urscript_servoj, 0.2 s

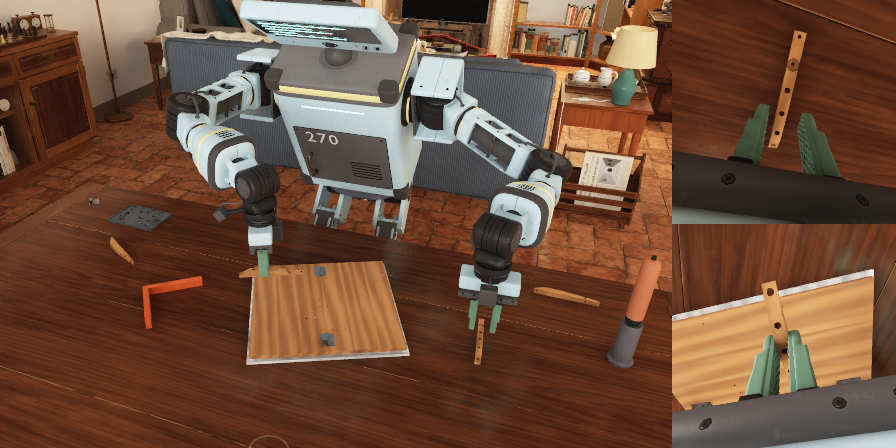R joints 123 9 -102 73 -84 79 129, 566 -13 81, 0 1 -100, -91 -42 -1, 10. L joints 92 60 -62 82 -104 92 -158, 546 460 49, 0 1 -100, -7 100 1, 30. Torso joints 361. Base. Camera 1484 484 784, -82 -29 -50, -34 94 1
servoj([2.1511, 0.1539, -1.7880, 1.2818, -1.4610, 1.3802, 2.2465]) # right
rq_move(232) # right
servoj([1.6074, 1.0501, -1.0746, 1.4315, -1.8190, 1.6004, -2.7559]) # left
rq_move(186) # left
set_torso([0.361])
set_base([0.000, 0.000, 0.0000])

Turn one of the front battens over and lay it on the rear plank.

rq_move(255) # right
servoj([1.5909, 1.1170, -1.0596, 1.5450, -1.7886, 1.6174, -2.7068]) # left
